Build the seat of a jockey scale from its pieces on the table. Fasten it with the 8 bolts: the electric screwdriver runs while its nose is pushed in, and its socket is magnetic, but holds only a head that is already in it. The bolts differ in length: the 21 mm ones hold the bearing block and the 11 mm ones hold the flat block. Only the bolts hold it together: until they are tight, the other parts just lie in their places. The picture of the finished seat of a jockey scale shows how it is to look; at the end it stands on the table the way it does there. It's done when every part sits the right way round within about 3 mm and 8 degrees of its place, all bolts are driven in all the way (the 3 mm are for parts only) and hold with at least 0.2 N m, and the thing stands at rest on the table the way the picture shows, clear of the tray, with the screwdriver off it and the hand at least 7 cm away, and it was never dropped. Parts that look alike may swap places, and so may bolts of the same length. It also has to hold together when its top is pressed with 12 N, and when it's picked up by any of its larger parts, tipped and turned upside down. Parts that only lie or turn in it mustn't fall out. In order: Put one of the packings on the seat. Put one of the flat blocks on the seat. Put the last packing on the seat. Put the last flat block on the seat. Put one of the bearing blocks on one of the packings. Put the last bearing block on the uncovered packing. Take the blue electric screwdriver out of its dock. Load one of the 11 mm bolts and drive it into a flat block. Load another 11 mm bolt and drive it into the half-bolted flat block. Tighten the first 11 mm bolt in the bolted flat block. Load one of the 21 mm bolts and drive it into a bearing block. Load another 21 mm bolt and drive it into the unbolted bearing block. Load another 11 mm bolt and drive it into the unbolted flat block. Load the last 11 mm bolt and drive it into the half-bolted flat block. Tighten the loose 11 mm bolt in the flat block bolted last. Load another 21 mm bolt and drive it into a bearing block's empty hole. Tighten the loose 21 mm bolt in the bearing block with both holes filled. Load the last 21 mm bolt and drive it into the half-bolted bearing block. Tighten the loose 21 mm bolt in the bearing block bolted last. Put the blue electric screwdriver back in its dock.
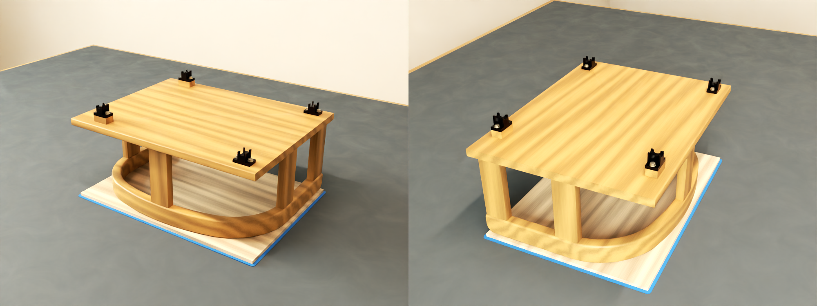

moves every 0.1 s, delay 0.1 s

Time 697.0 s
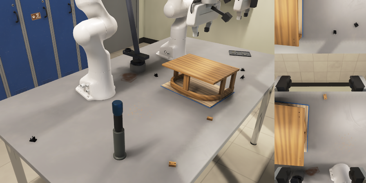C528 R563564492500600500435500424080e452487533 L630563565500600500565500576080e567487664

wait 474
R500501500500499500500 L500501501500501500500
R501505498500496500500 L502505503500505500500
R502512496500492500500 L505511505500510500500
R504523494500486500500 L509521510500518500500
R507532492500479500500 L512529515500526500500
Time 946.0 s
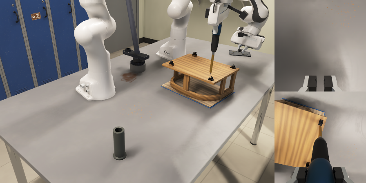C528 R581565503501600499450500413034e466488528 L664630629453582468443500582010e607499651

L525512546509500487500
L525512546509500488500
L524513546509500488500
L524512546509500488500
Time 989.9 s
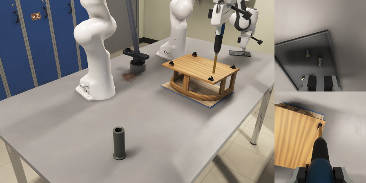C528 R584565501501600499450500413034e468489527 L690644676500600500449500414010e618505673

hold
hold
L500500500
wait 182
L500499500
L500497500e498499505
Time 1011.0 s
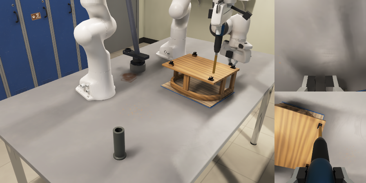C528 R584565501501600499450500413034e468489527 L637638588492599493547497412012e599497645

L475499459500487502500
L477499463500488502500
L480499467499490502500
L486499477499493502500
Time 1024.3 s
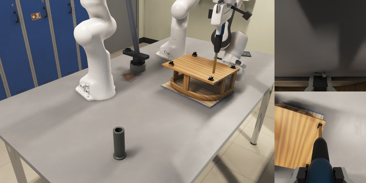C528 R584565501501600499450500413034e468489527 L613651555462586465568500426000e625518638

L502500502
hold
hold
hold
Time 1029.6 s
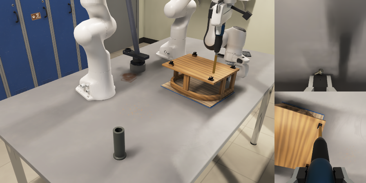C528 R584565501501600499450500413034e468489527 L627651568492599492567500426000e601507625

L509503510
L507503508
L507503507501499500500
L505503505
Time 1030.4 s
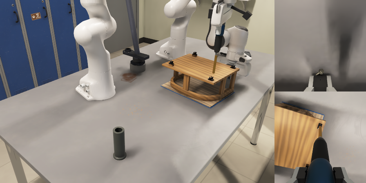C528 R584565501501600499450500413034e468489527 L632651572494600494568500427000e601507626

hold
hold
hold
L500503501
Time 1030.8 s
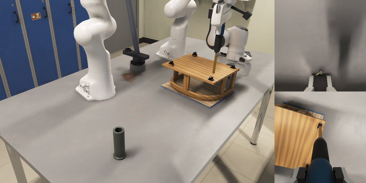C528 R584565501501600499450500413034e468489527 L632651573494600494568500427000e601507626

hold
hold
hold
hold
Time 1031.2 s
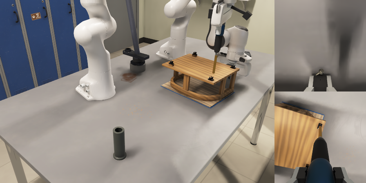C528 R584565501501600499450500413034e468489527 L632651573494600494568500427000e601507626

hold
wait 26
L499502500
L499501500
L499499500
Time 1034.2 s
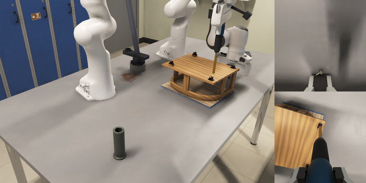C528 R584565501501600499450500413034e468489527 L632651573494600494568500427000e601507626

L499496500500501500500
L499492499500503500514
L500489500500509499510
L500488501500515498500
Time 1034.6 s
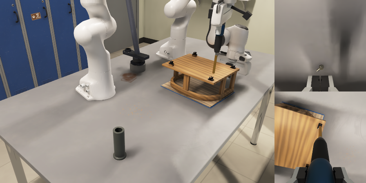C528 R584565501501600499450500413034e468489527 L632649573494600494565500424009e600505627

L499490502501523497500
L498492502501531496500
L498495503502533496500
L499497503502530497500e496497502
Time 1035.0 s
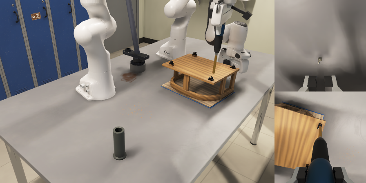C528 R584565501501600499450500413034e468489527 L632645574497600497533498406010e598503630

L499499502501523498500
L499500501501515499500
L500501500501507499500
L500501500
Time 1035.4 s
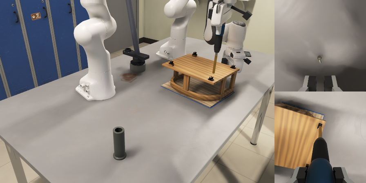C528 R584565501501600499450500413034e468489527 L631645575500600500503500400010e597502631

hold
hold
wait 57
R502498503 L500501500500499500500
R504497507 L500504500500497500500
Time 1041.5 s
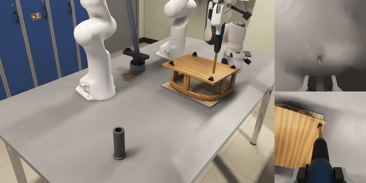C528 R584565501501600499450500413034e468489527 L631645575500600500503500400010e597502630

R508494515 L500508500500494500500
R513492524 L500511499500491500500
R519490534 L500512499500491500500
R522491540 L500510500500493500500
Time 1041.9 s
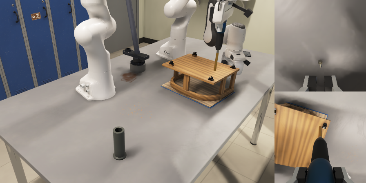C528 R587563506501600499450500413034e470489527 L631648574500600500511500401010e598504628

R524492543 L500508501500496500500
R524492543 L501505500
R522494541 L500504500
R520495537 L500503500
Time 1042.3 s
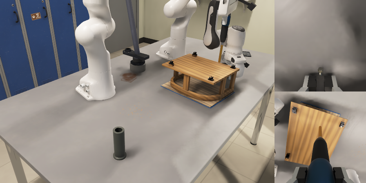C528 R597559524501600499450499413034e477491528 L631651574500600500518500402010e600506625

R515496529 L500502500
R511497519 L500502500
R506498510
hold
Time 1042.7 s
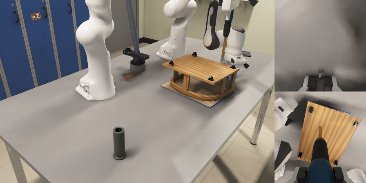C528 R604558536501600499450500413034e484494528 L631652574500600500518500402010e600507625

hold
hold
R500499500
hold
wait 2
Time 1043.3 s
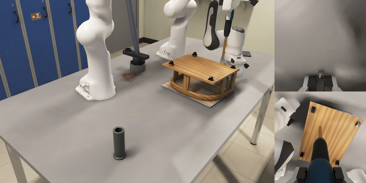C528 R604558537501600499450500413034e484494528 L631652574500600500518500402010e600507625

hold
L500500500
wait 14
L500499500500500500490
hold
hold
hold
hold
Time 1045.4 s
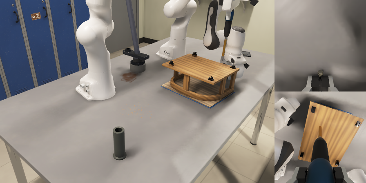C528 R604558537501600499450500413034e484494528 L631652574500600500518500402002e600507625

hold
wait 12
L500497500
L500494500
L500489499499496501500
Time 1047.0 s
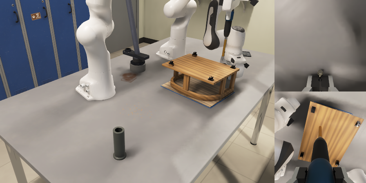C528 R604558537501600499450500413034e484494528 L631651574500600500518500402002e600506625

L499485498498491503500
L498483496497483506500
L496483495496476509500
L495485493496470512500
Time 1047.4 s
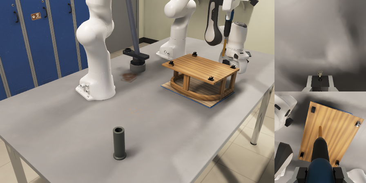C528 R604558537501600499450500413034e484494528 L631645573494600496536499407002e599503630

L495486492496466514500
L495487491498464516500e501496508
L495487491499464518500
L495488491501465519500
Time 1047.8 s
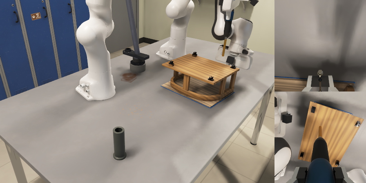C528 R604558537501600499450500413034e484494528 L628640570479597485576507436002e599500635

L495487491502466520500
L495487491504466521500
L495486491505467521500
L495487492507468522500
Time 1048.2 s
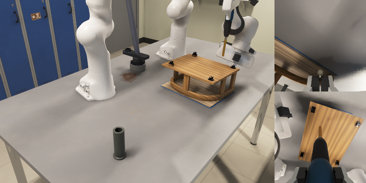C528 R604558537501600499450500413034e484494528 L626634566462589474592534482002e600500638

L495487492508469524500
L495488492509470525500
R501499500 L495487492510472525500
R503499504 L495487492512473526500
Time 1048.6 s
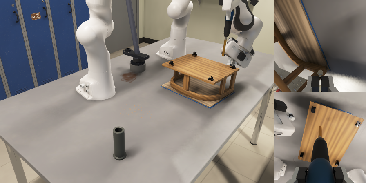C528 R604558537501600499450500413034e484494528 L624629562447577464573563527002e601499639

R507499509 L495487492513474527500
R515499517 L495487492514476528500
R521500524 L495487492515477529500
R523500528 L496487492517479530500
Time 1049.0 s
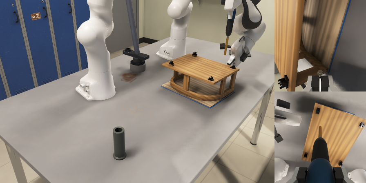C528 R609558542501600499450500413034e488496528 L622623559435562455527574562002e603500640

R521499527 L495488493517481530500
R516499519 L496487493518482530500
R510500512 L496487492518484531500
R505499504 L496488492519486532500
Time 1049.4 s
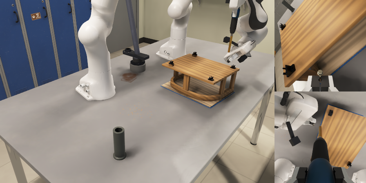C528 R617558552501600499450500413034e497502530 L619617556426544449477554581002e606502639

L495489493519488531500
R500499500 L496490493518490528500
L497493494515493524500
R500499500 L498497496510496517500
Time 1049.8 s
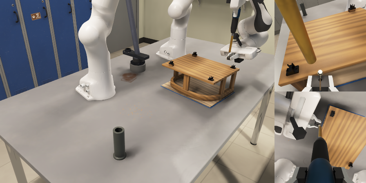C528 R617558552501600499450500413034e499502530 L618613552420525446447514584002e611505638

L499498498505497510500
L500499499502499504500
L500500500
L499500500500500500500
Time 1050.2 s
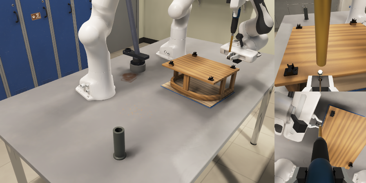C528 R617558552501600499450500413034e499502530 L617612552419519445444500583002e613507638

L500500500
hold
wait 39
R500501500
R500504500
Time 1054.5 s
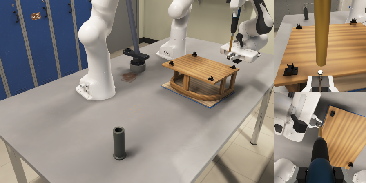C528 R617558552501600499450500413034e499502530 L617612552419519445444500583002e613507638

R501506499
R501506499
R501505499
R500504500
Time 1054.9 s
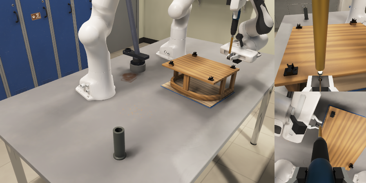C528 R618560552501600499450500413034e499503530 L617612552419519445444500583002e613507638

R500503500
R500501500
R500500500
R500501500
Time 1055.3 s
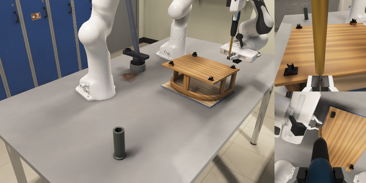C528 R618562552501600499450500413034e499503530 L617612552419519445444500583002e613507638

R499501501
hold
R499500500
R500500498
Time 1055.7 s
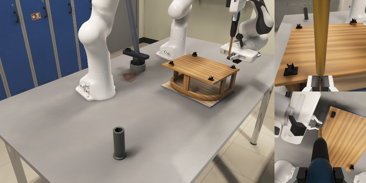C528 R618562552501600499450500413034e499503530 L617612552419519445444500583002e613507638

R499500498
R498500500 L500499500
R499500501
R502500500
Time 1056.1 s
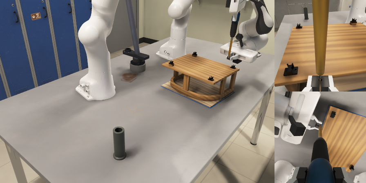C528 R617562552502600500450500413034e498502530 L617612552419519445444500583002e613507638

R503501500
R501500502
R499500503
hold
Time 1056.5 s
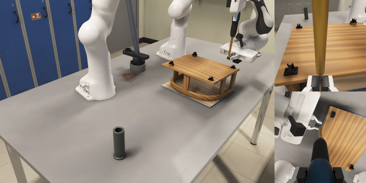C528 R618562552501600499450500413034e500503530 L617612552419519445444500583002e613507638

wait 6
R500501500
R500501499
R500503499
R500504499
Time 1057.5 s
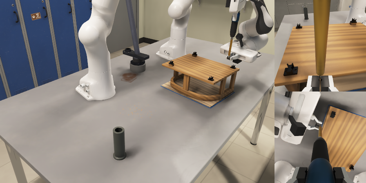C528 R617562552501600499450499413034e499503530 L617612552419519445444500583002e613507638

R500506499
R500507499
R501507500
R501507500
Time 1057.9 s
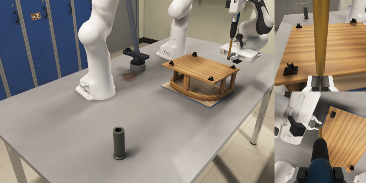C528 R617563552501600499450500413034e499503530 L617613552419519445444500583002e613507637

R501506500
hold
R500502500
R500500500
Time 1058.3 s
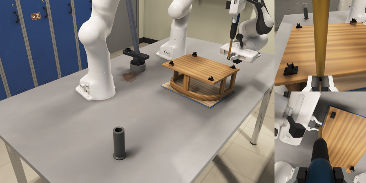C528 R618564552501600499450499413034e500503530 L617612552419519445444500583002e613507637

R500499500
R500499500
R500499500
hold
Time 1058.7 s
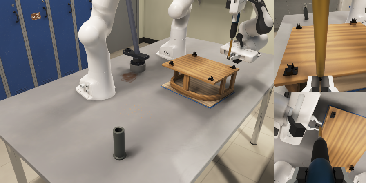C528 R618563552501600499450499413034e499503530 L617612552419519445444500583002e613507638

hold
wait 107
L499500500500500501500
R500501500 L499500500499500502500
L499500500498500503500
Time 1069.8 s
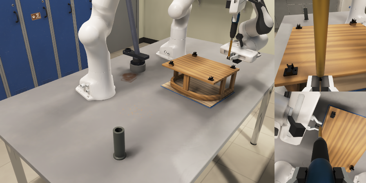C528 R618564552501600499450499413034e499503530 L617612552419518445444500583002e613507638

R500501500 L499500500497500504500
L499499499496500505500
L499500499496500505500
L499499499497500505500
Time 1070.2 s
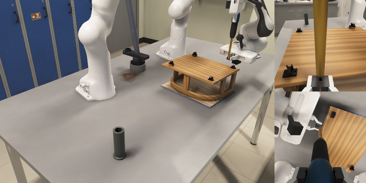C528 R617564552501600499450500413034e499503530 L617612552418511444444500583002e616510637

L500499499497500505500
R500501500 L500499500497500505500
R501503501 L500499500497500504500
R501504501 L499499500498500503500
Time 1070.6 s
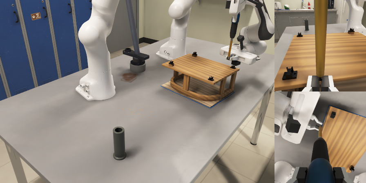C528 R617564552501600499450500413034e499503530 L617612552417503444444500583002e619513637

R501504501
R500504500
hold
R500502500
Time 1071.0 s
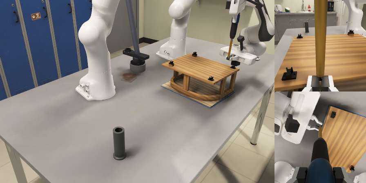C528 R618564552501600499450499413034e500503530 L617612552417500444444500583002e620514637

R500501500
R500500500
R500499500
R500498500
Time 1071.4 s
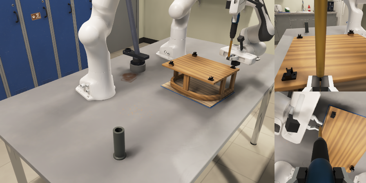C528 R618564552501600499450500413034e499503530 L617612552417500444444500583001e620514637

hold
hold
hold
hold
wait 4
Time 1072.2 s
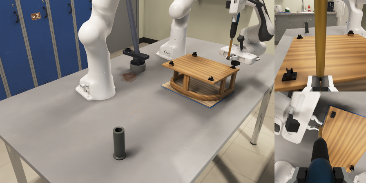C528 R618564552501600499450500413034e499503530 L617612552417500444444500583001e620514637

hold
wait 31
L500500500500500500514
L500500500500500500513
hold
